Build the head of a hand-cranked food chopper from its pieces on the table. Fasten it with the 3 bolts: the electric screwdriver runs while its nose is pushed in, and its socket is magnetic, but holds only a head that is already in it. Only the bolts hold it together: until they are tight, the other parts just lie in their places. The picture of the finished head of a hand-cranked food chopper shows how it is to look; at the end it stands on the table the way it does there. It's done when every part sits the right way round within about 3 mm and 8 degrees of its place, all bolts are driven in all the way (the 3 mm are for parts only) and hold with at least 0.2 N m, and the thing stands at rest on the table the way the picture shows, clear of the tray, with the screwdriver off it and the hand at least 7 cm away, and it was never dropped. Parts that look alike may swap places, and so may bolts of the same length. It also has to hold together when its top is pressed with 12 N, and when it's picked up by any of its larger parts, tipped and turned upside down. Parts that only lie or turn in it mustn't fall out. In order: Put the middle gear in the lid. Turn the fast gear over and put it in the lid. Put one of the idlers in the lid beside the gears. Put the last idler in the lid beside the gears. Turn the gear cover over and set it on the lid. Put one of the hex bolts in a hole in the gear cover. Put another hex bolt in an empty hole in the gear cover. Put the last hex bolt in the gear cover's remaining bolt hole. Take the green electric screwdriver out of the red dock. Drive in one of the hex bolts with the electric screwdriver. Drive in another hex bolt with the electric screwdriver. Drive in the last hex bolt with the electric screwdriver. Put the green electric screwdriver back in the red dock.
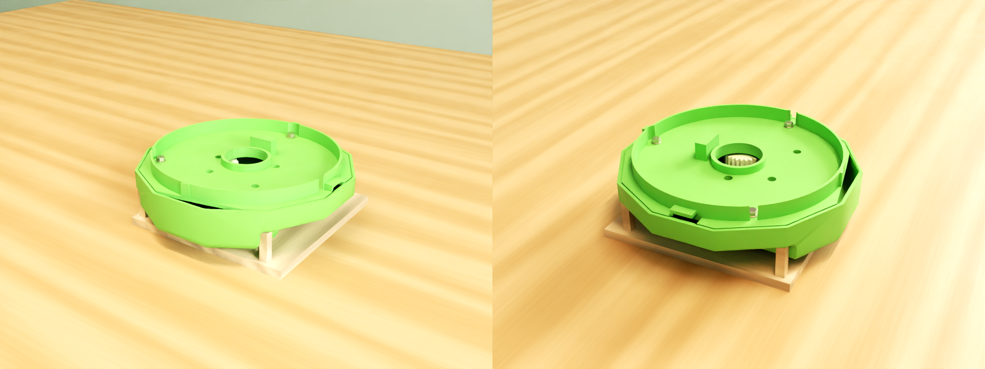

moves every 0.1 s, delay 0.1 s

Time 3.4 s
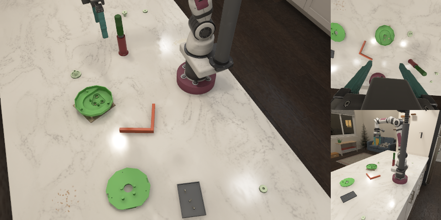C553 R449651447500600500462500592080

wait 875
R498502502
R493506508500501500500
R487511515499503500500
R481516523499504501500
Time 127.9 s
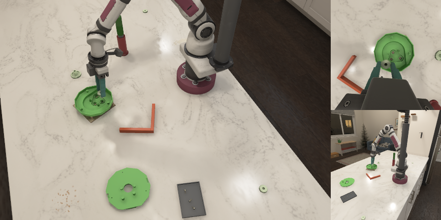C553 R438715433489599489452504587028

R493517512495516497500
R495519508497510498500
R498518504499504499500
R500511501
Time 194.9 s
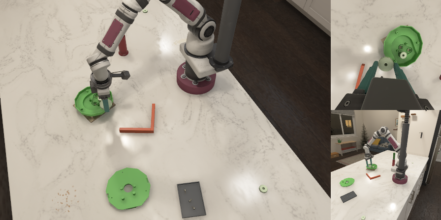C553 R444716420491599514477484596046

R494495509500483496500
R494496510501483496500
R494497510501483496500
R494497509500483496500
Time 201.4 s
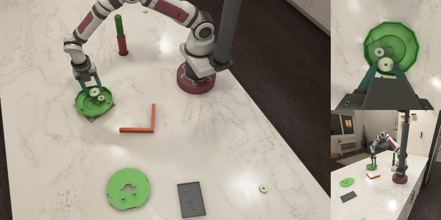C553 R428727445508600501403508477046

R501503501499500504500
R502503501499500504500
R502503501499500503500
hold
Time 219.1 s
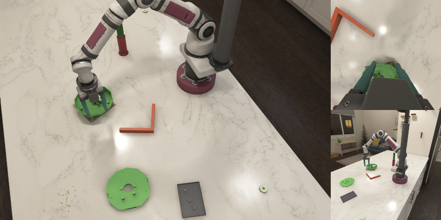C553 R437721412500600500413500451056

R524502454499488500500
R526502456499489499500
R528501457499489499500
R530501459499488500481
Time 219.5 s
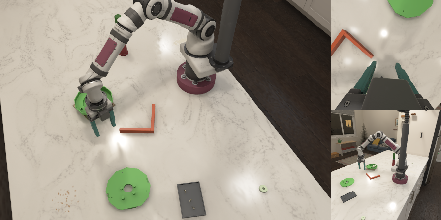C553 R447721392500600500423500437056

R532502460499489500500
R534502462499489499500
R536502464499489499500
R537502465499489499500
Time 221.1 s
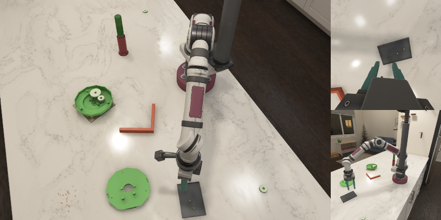C553 R518724343500600500477500403037

R550502491500490499500
R551502494500490499500
R551502496500490499500
R551502498499490499500
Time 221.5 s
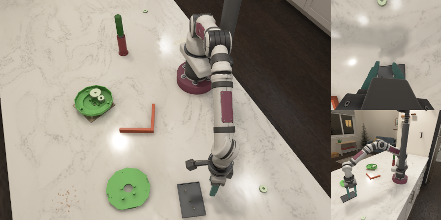C553 R540725339500600501493501400037

R551501500499490499500
R551501502500490499500
R550502504500490499500
R550502506500490499500
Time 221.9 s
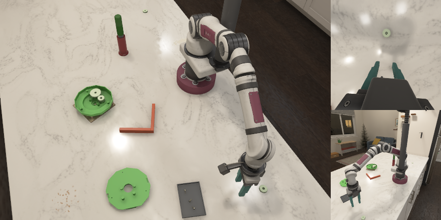C553 R562725340500600500508500400037

R547502508500491499500
R541503509500492499500
R526508506500495499500
R512512502
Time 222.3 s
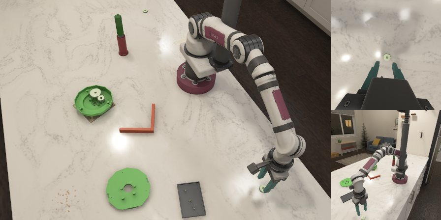C553 R581726343500600500521500402037

R504509500500499500500
hold
hold
R499500500
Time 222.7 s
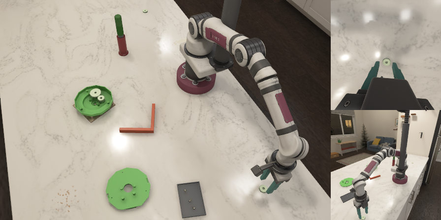C553 R582730343500600500522501402037

hold
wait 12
R500501500
R500506499
R499511498500501499500
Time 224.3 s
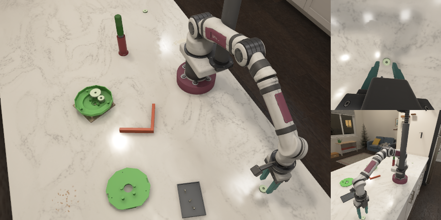C553 R582730343500600500522500402037

R499511498
R499510499
R500508499
R500506500500500500463
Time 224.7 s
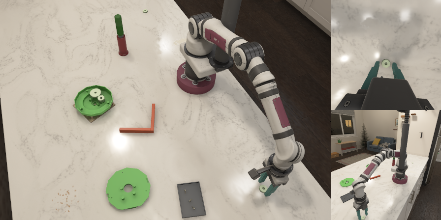C553 R582734342501600501521500402037

R500503500
hold
hold
hold
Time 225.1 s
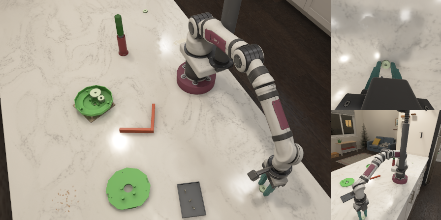C553 R582736342501600501521501402027

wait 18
R500497500
R500488500
R500481500500502501500
R500478500500507501500
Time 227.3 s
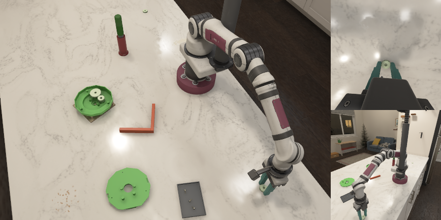C553 R582734342501600500521500402026

R497480500500512500500
R488486499500515500500
R476492496500515500500
R463496495501513500500
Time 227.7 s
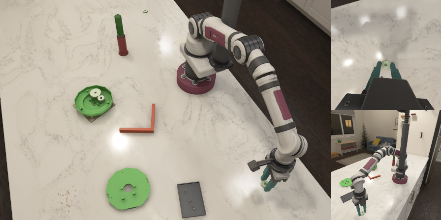C553 R580725342500600500505500400026

R454497496501510500500
R450498498500508500500
R449498499500507501500
R449499501500507501500
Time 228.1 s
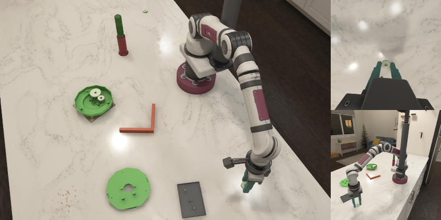C553 R561724340501600500489500401026

R449500504500506501500
R450500506500505501500
R450500508501505501500
R450500510501505501500
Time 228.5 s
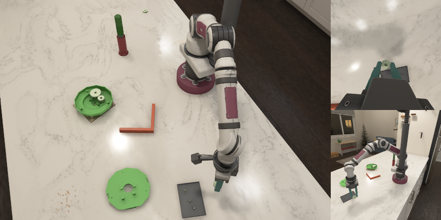C553 R539724342501600499479500402026

R450500512500505501500
R452500515500505501500
R453500517501505501500
R452500519501505501500
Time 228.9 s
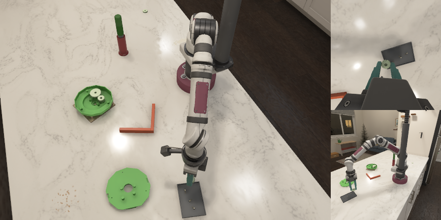C553 R518724347501600499471500404026

R453500521500505501500
R455501524500505501500
R456501525501505501500
R457501527501505501500
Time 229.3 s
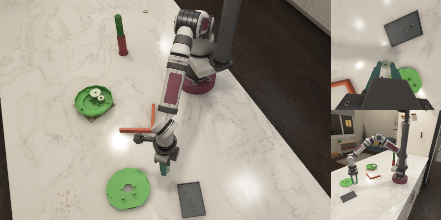C553 R498724357501600499464500407026

R459501530501505501500
R461501531501505501500
R462501533501505501500
R463501535501506501500
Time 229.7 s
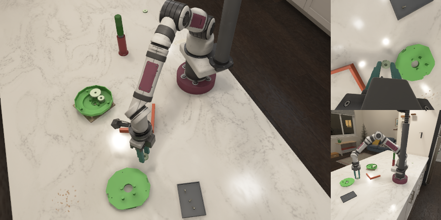C553 R480724369501600499456500410026

R465502537501506501500
R467502539501506500500
R469502541501507500500
R471503542501508501500
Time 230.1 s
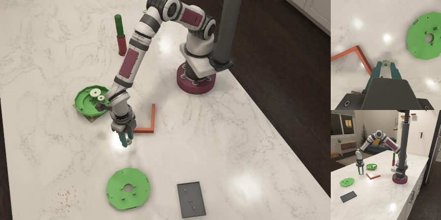C553 R465725386502600499448500415026

R475504542501510501500
R478504540501513501500
R483506533501515500500
R491509519501516500500
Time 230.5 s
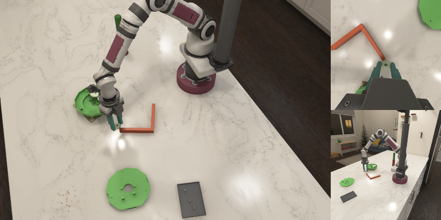C553 R454726404501600499435500424026

R497511507501515501500
R499513502501510501500
R499512501500505500500
R500506500
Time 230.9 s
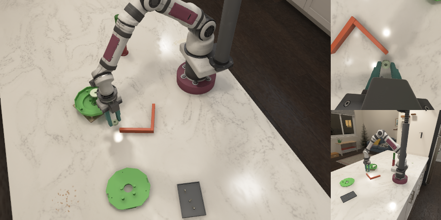C553 R451731409501600500421500439026

hold
hold
hold
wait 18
R501501499
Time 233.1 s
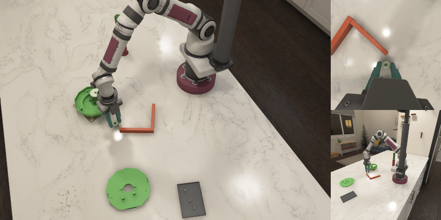C553 R451733409501600499420500440026

R503501497
R504501495
R505501495501500500500
R504501496
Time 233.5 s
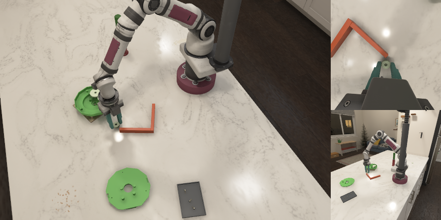C553 R453733407501600500420500440026

hold
R501500499
R502500498
R502500498
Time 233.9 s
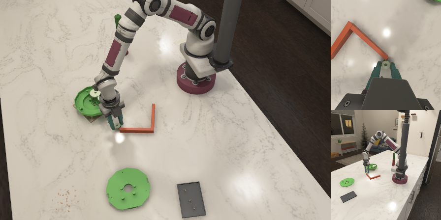C553 R454733406501600500420501440026

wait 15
R500500500
R499500501
R498500502500505500500
R498500502500517500500
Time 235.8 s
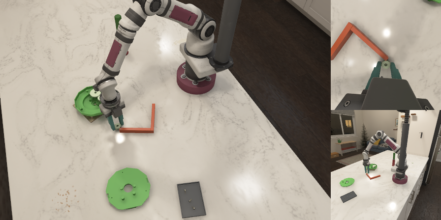C553 R454733406501600500420501440026

R499500501500523500500
R500500500500514500500
R501500499
R502500498
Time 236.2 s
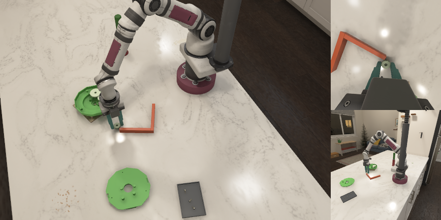C553 R453733407501600500408501461026

R502500498
hold
hold
hold
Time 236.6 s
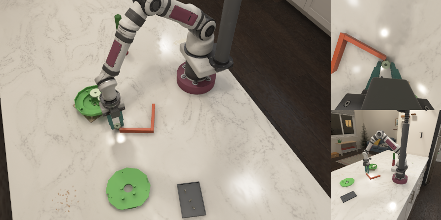C553 R454733406500600501408500461026

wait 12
R501500499
R499500501
R499500501499492499500
R499500501500479500500
R500500500500471501500
R500500500500468500500
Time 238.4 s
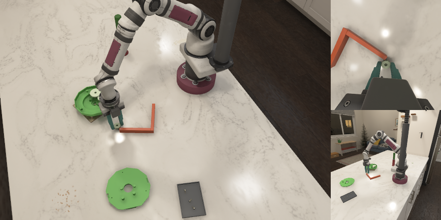C553 R453733407501600500415501448026

R500499500500468500500
R500500500500469500500
R500500500500469500500
R500500500500468500500
